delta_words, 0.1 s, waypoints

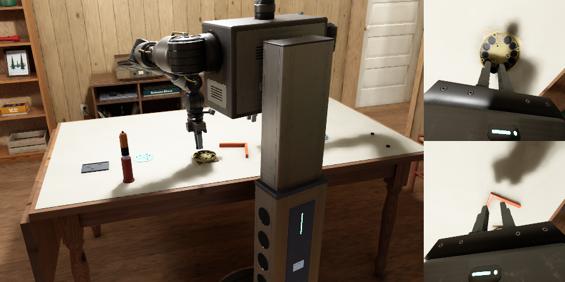R 165 603 1677, -6 100 0, 55 3 -83, 26. L -75 681 1559, 7 100 1, 39 -2 -92, 17. Base. Camera 1509, -1 39 92, 100 3 0

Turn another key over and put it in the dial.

R right 1 ccw 1 tipright 3 L left 7 down 24 near 5 cw 4 tipleft 4 close 6 B500500501
